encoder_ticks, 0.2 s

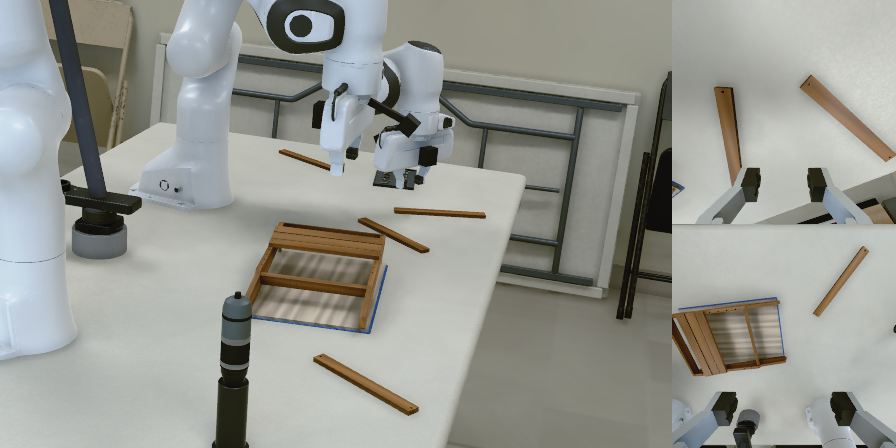R joints 18 -11 6 137 1 54 23, 490 -168 294, 0 0 -100, 0 -100 0, 80. L joints -3 11 -3 148 2 22 -42, 503 412 95, 1 0 -100, 55 83 0, 40. Camera 830 -1692 751, -21 92 -34, 97 25 8
2248,1927,2120,3601,2064,2663,2309,80,2016,2170,2009,3729,2074,2295,1570,40

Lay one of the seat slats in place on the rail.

2248,1927,2119,3601,2064,2664,2309,80,1993,2209,2016,3731,2082,2254,1510,40
